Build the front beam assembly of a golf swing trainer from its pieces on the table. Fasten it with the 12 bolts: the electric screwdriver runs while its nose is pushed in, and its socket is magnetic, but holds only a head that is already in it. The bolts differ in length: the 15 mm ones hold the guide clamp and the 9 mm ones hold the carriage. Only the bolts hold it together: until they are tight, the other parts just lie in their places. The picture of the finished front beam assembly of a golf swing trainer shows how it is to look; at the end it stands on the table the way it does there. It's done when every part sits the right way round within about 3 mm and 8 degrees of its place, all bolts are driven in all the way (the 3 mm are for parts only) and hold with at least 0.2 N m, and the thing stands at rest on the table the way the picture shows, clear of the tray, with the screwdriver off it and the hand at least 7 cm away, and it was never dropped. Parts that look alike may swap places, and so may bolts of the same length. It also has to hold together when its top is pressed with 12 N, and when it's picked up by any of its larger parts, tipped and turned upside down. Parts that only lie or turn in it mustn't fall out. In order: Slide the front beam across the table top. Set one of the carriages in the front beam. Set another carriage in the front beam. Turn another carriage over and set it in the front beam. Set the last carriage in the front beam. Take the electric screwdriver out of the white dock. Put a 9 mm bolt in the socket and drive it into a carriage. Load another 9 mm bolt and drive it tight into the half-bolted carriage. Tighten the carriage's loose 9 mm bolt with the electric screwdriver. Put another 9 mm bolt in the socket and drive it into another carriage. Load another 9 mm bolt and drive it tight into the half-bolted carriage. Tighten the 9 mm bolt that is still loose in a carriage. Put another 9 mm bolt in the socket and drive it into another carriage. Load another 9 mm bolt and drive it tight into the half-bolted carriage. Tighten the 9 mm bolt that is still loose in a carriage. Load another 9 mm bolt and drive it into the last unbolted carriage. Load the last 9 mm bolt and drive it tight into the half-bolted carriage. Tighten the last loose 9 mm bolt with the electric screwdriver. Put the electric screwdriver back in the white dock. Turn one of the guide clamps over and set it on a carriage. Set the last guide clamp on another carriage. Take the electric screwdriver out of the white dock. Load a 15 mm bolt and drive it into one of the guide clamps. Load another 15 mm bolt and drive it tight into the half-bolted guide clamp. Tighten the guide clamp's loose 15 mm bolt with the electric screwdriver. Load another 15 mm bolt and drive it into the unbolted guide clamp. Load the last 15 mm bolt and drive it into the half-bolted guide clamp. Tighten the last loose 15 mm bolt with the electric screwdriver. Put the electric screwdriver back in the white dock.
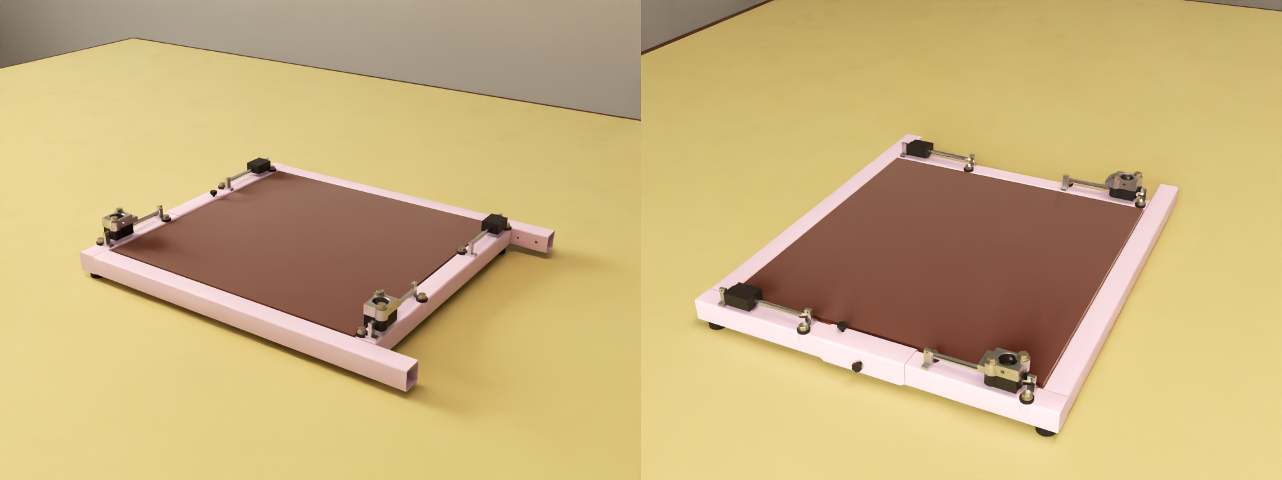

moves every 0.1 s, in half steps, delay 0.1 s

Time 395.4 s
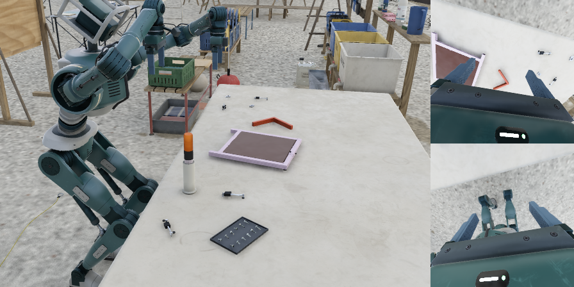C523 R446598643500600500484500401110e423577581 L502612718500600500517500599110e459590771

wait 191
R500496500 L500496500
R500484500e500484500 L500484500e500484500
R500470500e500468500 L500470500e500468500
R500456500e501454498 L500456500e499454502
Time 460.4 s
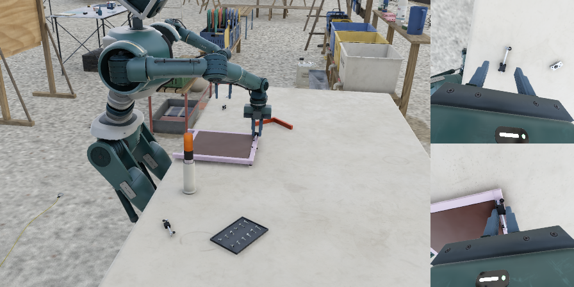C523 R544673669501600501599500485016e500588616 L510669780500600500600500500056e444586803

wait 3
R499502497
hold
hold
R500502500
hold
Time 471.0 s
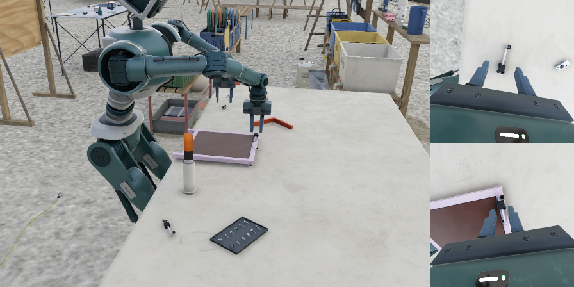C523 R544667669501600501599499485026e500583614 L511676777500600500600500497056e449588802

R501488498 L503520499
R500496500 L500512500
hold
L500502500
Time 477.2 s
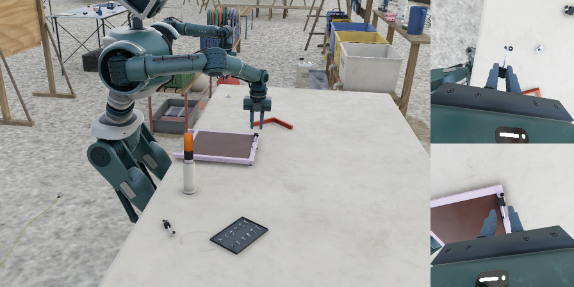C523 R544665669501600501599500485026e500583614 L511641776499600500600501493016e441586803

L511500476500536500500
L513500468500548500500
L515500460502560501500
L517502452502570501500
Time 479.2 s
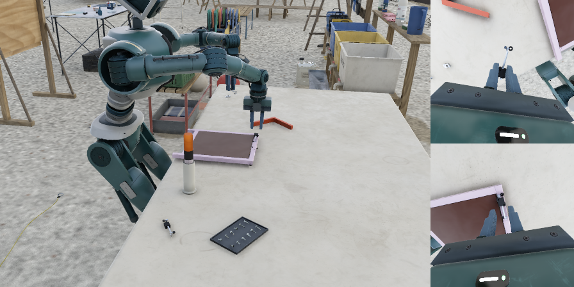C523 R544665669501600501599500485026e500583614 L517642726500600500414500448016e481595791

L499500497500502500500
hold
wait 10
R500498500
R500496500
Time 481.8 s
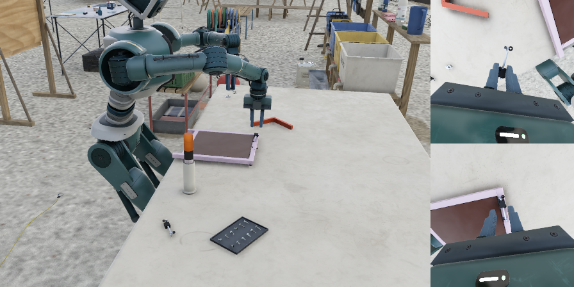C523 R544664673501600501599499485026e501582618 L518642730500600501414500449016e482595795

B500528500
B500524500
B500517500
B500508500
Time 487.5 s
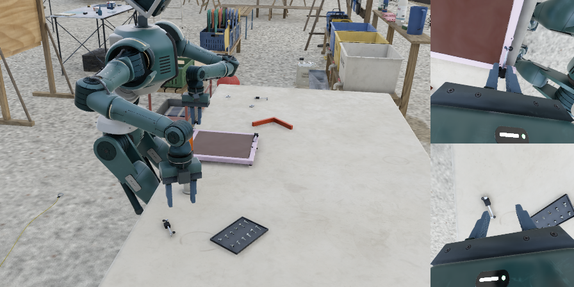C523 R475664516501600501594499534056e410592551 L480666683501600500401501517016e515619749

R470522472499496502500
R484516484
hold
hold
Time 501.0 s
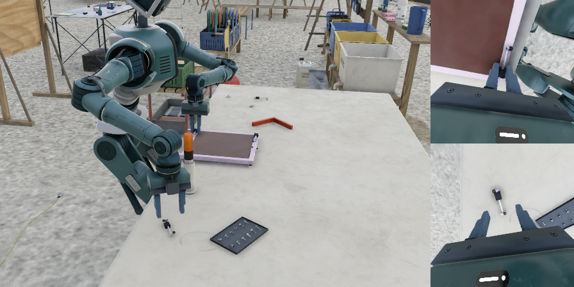C523 R471668512500600500593500536056e409592551 L480674680500600500402500518016e513623747

L500500500500500500510
hold
hold
R500502500
R500508496 L500494500
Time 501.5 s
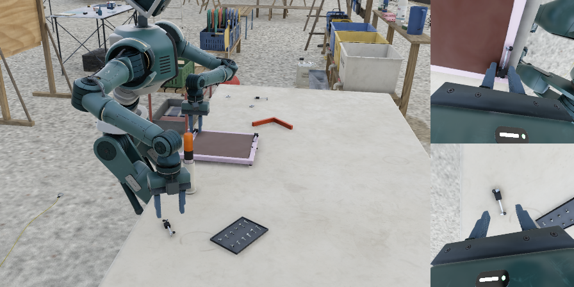C523 R471668512500600500593500536056e409592551 L480674680500600500402500518026e513623747

R500516491500498500500 L500486500
R498528487 L499474502
R498536487 L501466503
R498540487500498500500 L501464498
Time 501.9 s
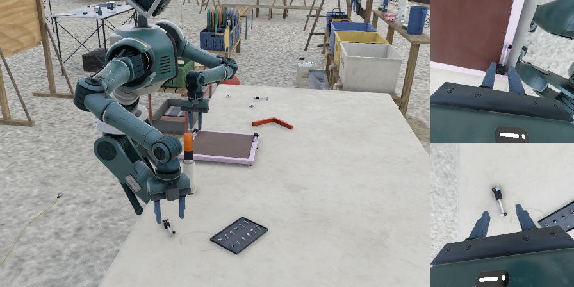C523 R471673509500600500593500537056e413592550 L480669680500600500402500518026e514621747

R500540491500498500466 L499468497
R498534495 L498478499
R498524499 L498488499
R500514500
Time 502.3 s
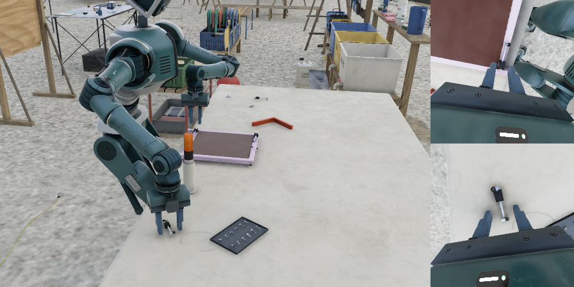C523 R470681508500600500593500537038e417592550 L480664680500600500402500518026e515619745

hold
R501502498
R500500500498500499478
hold
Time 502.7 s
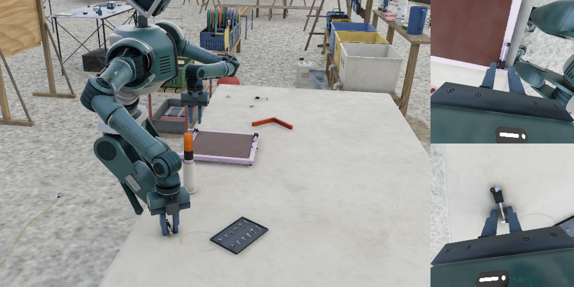C523 R471681508500600500593500538017e417592550 L480664680500600500402500518026e515619745

hold
hold
hold
hold
hold
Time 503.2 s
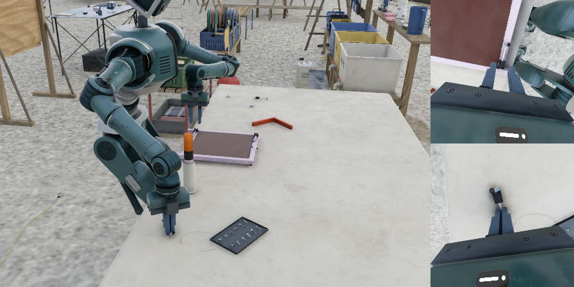C523 R471681508500600500593500538003e417592550 L480664680500600500402500518026e515619745

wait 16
R500494500 L502498501497492501500
R500486500 L506496501495484502518
R502470501503498499500 L512492504489470503500
R502452501505496498500 L515488506483456507500
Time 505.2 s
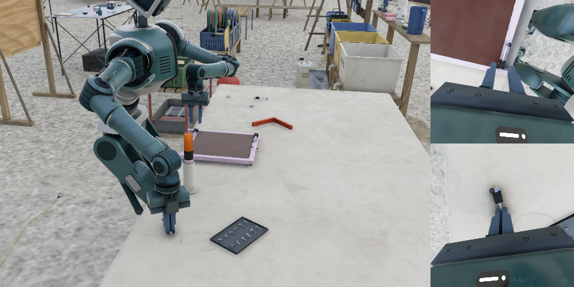C523 R471679508500600500593500538003e415592550 L480664680499600497400499509031e515619749

R502430505510490499500 L518488510478444511500
R504414509513486498500 L522488510477438513500
R503408511515484497500 L526488512477434517500
R502406513515482497500 L526488512477432522500
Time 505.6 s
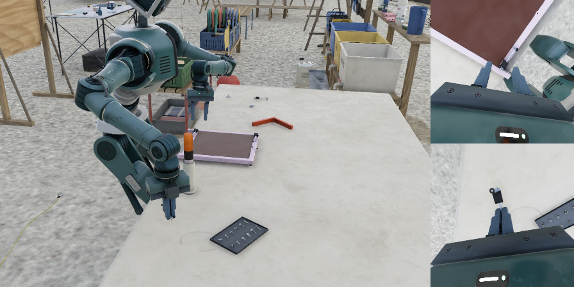C523 R471663509502600507589495545003e411592550 L485661682496598480406489468044e509623765

R500406513516480495500 L525490513478434524500
R499406511516480495500 L523490512477434526500
R501404510517480493500 L523488512477436531500
R506400515517480493500 L526488514479438534500
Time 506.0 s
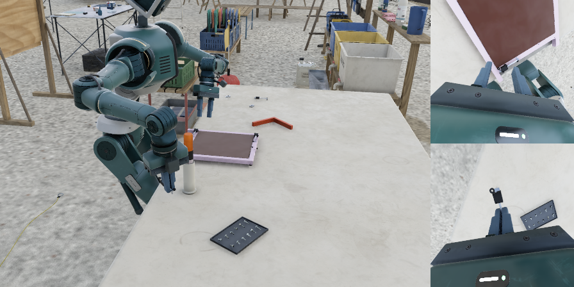C523 R471643512504598519581485556003e412591550 L490658684492592461436465431044e499625781

R506402519517480493500 L526488514480440537500
R507410524517480493500 L525488513478440540500
R514432542517480493500 L526488512479442543500
R523456562516482491500 L528488511480444546500
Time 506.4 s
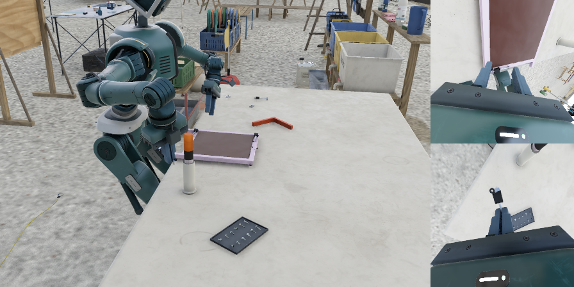C523 R473623517506595532571473565003e416588550 L495656687489581442485441420044e488624793

R529478581516482491500 L527486513481448549500e463482539
R529490593517482489500 L526486514481450551500
R528496599517482489500 L526486514482452554500
R526498603518482487500 L527486513483456557500
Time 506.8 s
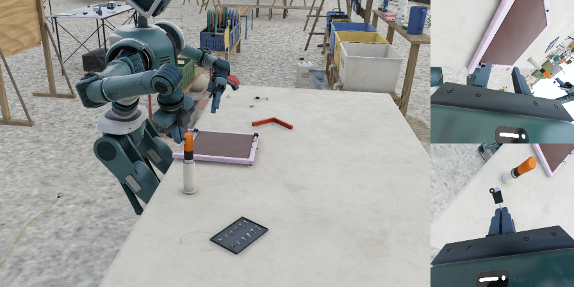C523 R479618534508590544559461570003e413590550 L501653690487567427538435434044e480621801

R526498603518482487500 L529488513482458558500
R527498601517484486500 L528488515481460560500
R528498599517484486500 L527488517482464563500
R529496598517484486500 L528486515483468566500
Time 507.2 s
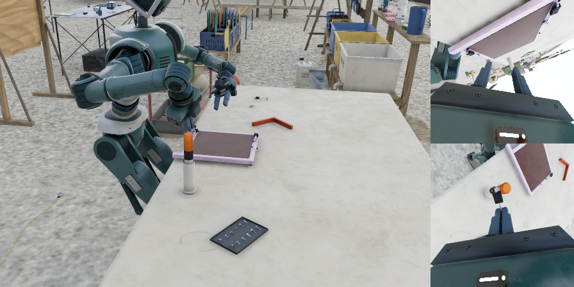C523 R484617556509583555545447572003e410590551 L507650693485550415580456460044e475619804

R532496597518486484500 L526486514484472567500
R534498600518486484500 L524486515483474568500
R535498603518486484500 L524486515483476568500
R537498604516486484500 L527486517483480570500
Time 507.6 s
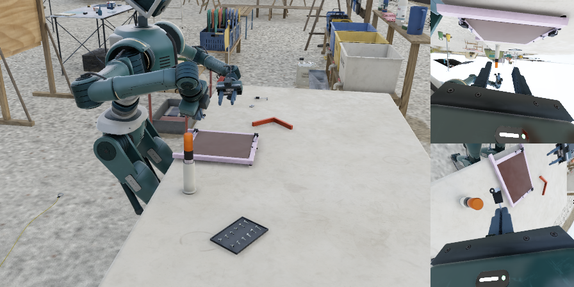C523 R492616580511574567529434569003e412590550 L513646697484529406599505485044e473620805

R534498600516486484500 L526484519484484571500
R530496600517486482500 L526482519484488571500
R530498600517488482500 L524482518484492567500
R532498601517488482500 L521486516486494559500
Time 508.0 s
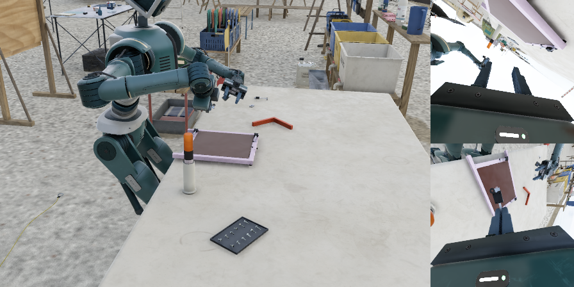C523 R498615599512566574514425564003e417589549 L518643700483511402587548490044e473623804

R532498601515488481500e540490497 L517492511491496543500
R528498599515490481500 L511496506495498527500
R527496601516490479500 L504498502498500512500
R529494602516490479500e555492503
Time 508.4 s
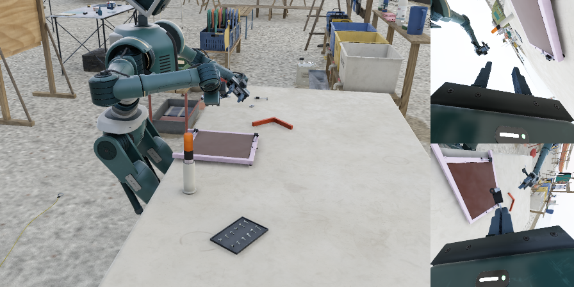C523 R504615620513556582498417556003e427588549 L522641702484500401571570489044e474623803

R532494601516492479500 Le500506500
R532498601516492479500e569494510 L500500500500500500500
R531500599516492479500 Le501508503
R532496597516494479500e576494519
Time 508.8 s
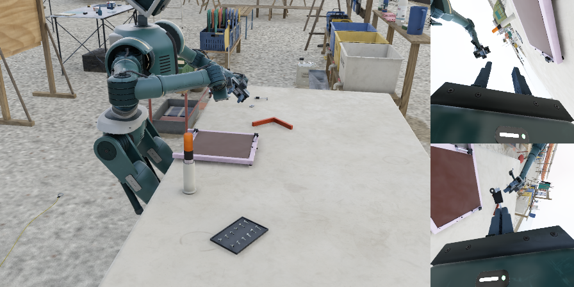C523 R510613642514544589481413546003e442588551 L522641702484500401570570489044e473623802

R530500596515494481500 L500504500e501508503
R531494599514494478500e582506529
R529498598514496478500
R528494595515496476500
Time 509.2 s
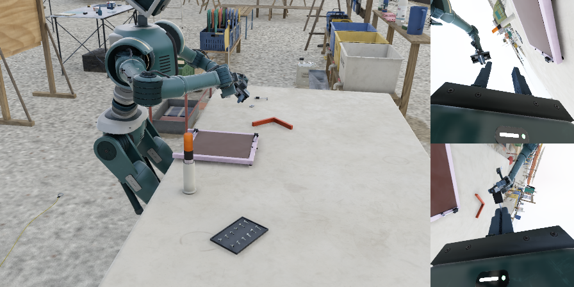C523 R516612663515532594465413535003e459589557 L522641702484500401570570489044e473623802

R529500593515496476500
R531504594514496478500
R526518582514498478500
R519534565516500479500
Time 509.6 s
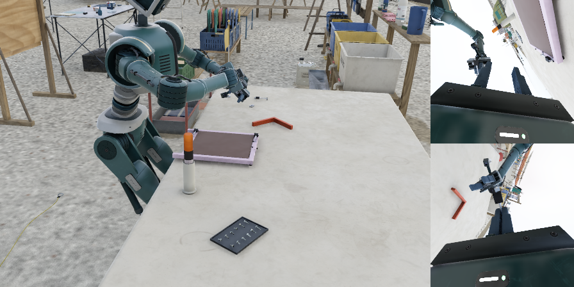C523 R522612683515520597450417525003e474599567 L522641702484500401570570489044e473623802

R513556543516500479500
R509574525514498478500
R507582517513500480500
R506582515512500482500e473602538
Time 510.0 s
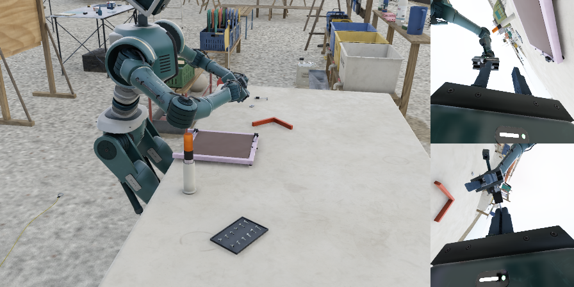C523 R525622691516508598437424516003e474617574 L521641703484500401570570488044e473623802

R505504491500500500500 L502500492
hold
hold
hold
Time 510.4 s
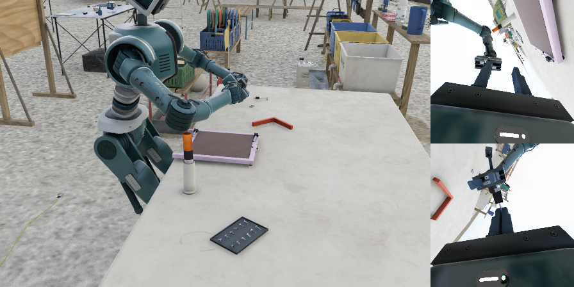C523 R525622691516509598437425517003e474616574 L521641703484500401570570488044e473623802

hold
hold
L503500495
hold
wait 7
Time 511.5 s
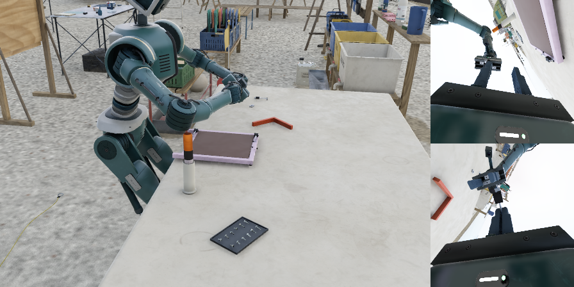C523 R525622691516509598437424517003e474616574 L521641703484500401570570488044e473623802

hold
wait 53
Re503490499
Re509476496
Re510468494
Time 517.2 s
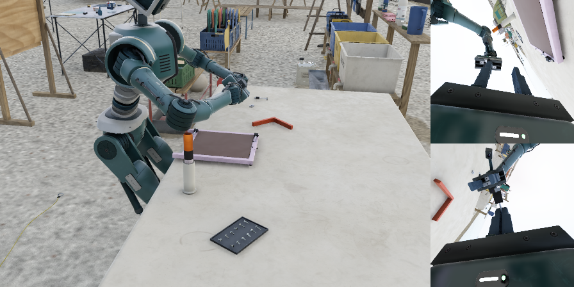C523 R525623690516508598437424516003e475614573 L522641702484500401570570489044e473623802

Re511468497
R497500501e510468499
Re510470499
Re510472499
